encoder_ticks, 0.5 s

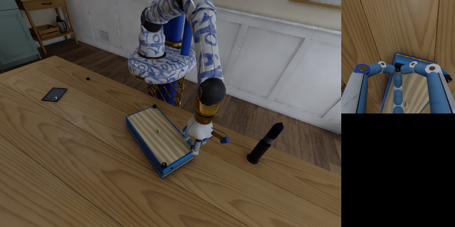R joints -59 59 -16 71 17 52 80, 434 441 81, 0 0 -100, 77 -64 0, 13, tips 0 -15 132, 13 7 132, -12 7 133. Torso joints 562. Base. Camera 816 497 577, -67 -30 -68, -48 87 9
1382,2719,1870,2861,2245,2635,2953,13,0,-15,132,13,7,132,-12,7,133,562,0,0,2048

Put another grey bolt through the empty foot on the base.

1379,2698,1867,2865,2241,2653,2955,13,0,-15,133,13,7,132,-12,7,133,562,0,0,2048
